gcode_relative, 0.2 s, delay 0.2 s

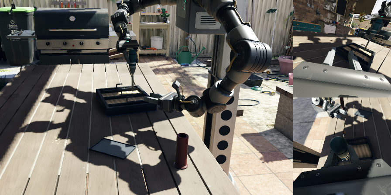R 380 33 226, -26 72 -64, 94 34 0, 36. L 312 323 131, 81 -58 -2, -58 -81 1, 40. Base. Camera 407 1458 543, -7 -94 -34, -100 7 2

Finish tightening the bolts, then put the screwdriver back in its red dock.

T1 G91 G1 X1.6 Y0.5 Z-0.2 A0.0 B0.0 C0.0 S26.5
